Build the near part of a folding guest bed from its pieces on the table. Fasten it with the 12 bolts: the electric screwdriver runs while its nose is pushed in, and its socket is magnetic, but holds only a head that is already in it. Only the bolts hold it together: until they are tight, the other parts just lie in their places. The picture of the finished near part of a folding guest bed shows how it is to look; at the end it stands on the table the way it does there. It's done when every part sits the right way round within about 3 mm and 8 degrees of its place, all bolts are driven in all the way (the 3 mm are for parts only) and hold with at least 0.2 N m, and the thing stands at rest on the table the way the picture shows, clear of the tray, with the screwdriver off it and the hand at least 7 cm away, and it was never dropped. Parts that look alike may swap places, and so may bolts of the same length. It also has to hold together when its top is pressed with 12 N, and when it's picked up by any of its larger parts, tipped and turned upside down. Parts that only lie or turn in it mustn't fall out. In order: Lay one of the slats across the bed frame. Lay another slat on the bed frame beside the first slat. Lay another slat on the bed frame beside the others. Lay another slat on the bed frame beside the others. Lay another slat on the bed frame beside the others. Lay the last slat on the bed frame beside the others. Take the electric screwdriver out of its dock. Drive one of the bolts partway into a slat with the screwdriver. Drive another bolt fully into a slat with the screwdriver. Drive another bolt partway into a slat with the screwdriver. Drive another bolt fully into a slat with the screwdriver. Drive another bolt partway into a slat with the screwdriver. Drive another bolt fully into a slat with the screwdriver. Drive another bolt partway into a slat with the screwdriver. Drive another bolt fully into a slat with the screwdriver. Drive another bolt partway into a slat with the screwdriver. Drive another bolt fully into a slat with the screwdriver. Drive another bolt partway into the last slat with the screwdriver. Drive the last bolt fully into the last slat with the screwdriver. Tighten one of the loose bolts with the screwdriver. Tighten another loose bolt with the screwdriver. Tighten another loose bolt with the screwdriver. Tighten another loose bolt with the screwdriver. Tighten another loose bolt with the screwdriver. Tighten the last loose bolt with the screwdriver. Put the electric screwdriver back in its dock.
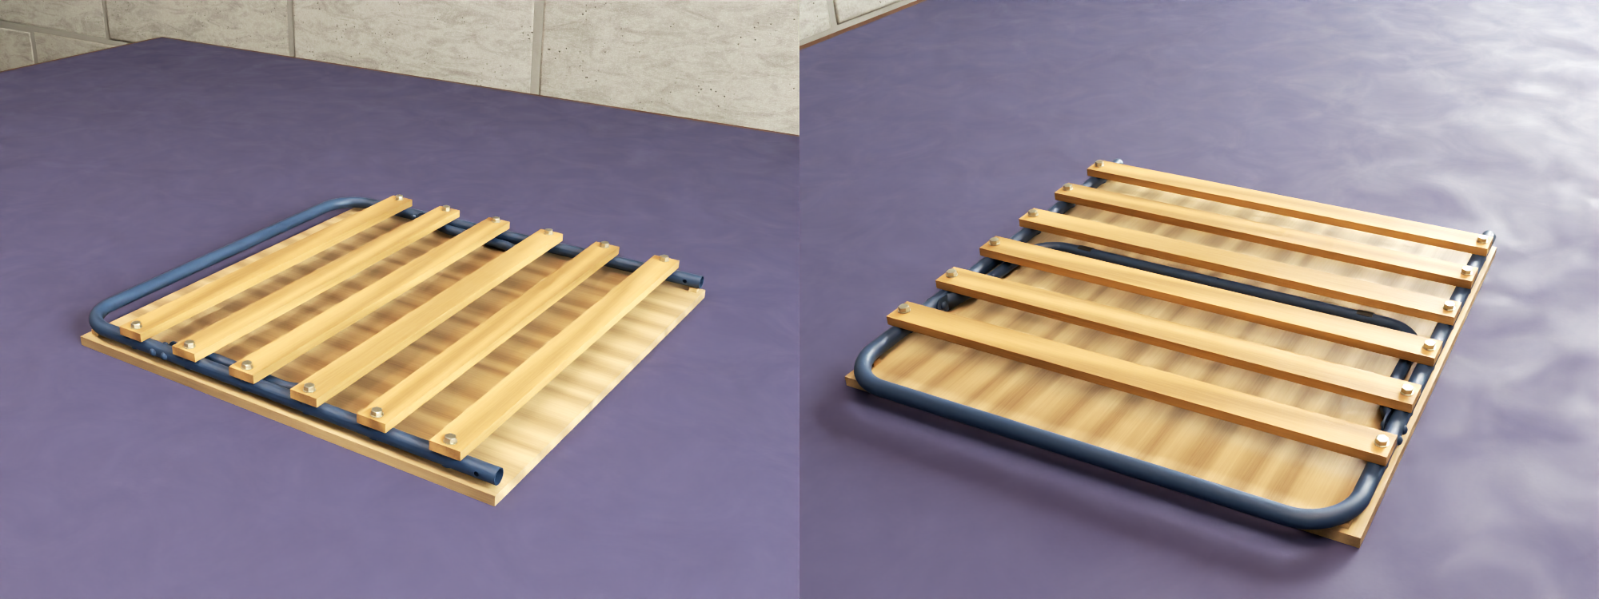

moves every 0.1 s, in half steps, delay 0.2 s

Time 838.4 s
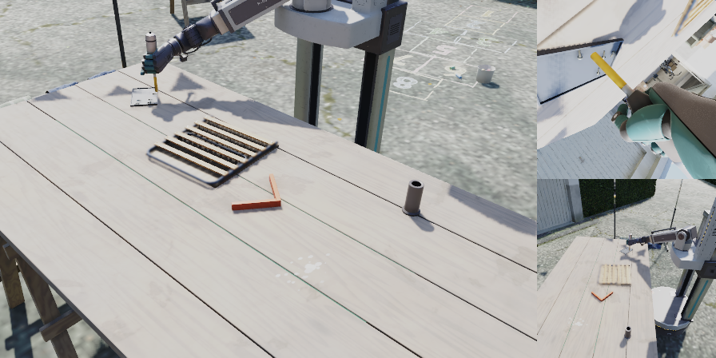C534 R385683701401512499505533406000t536565601i519531573m505529574r492526569l479527569e455652728

R500502500501502496500
hold
hold
R498498499499500497500
hold
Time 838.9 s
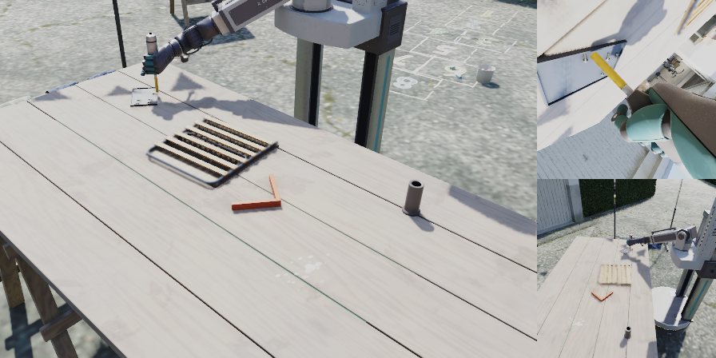C534 R385684702401513501503533406000t536565602i519531573m506528574r492526569l479527569e455653729

hold
R501500498
Rm499500500
hold
hold
Rt498504498
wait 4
Rm501501499
hold
hold
hold
Rm500500499
hold
hold
Rt498504497
hold
Ri502500489m500499499
R496500499t498503498
R489500501
R482502502498500499500m499500499
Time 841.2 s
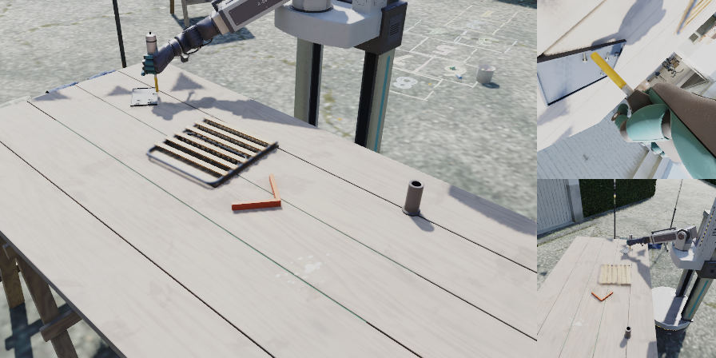C534 R385684702401513501504533406000t536566601i519531573m506529574r492526569l479527569e455653729

R480502502t498503499
R485504501499498497500i501501489
R492504499
R496506499
R499508497
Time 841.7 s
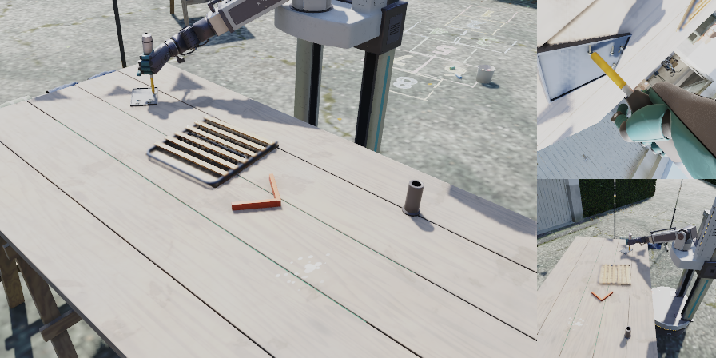C534 R381685703401513500504532405000t536565601i519531573m505529574r492526569l479527569e451654730

R499508497m501500499
Ri500500489
hold
hold
hold
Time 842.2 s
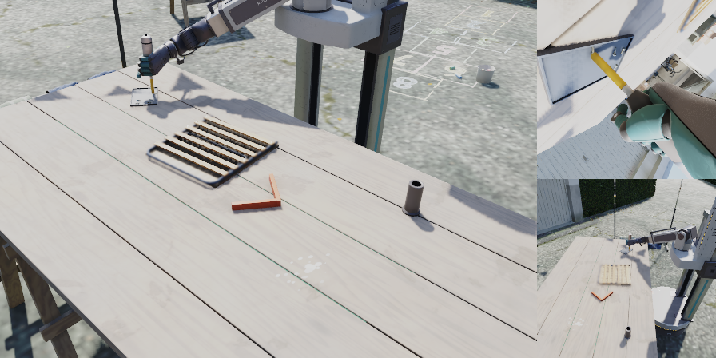C534 R381686703401514500505532405000t536565602i519531573m506529574r492526569l479527569e450655730

hold
Rt498503499
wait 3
Ri501500489
R499500497500494500500
R496500494500482500500t498503498r499503485
R493500491500472500500m499501499
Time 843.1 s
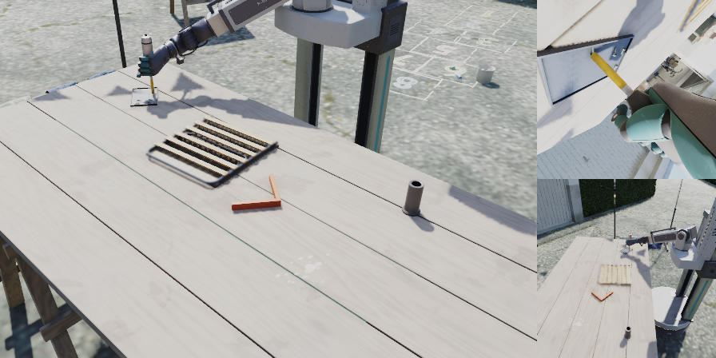C534 R381686703401514500505532405000t536565602i519531574m506529574r492526569l479527569e450655730

R491500490500466500500
R491500489500464500500
R491502489500462500500m500500499
R493502489500462500500r500503485l503502480
R493500491500462500500
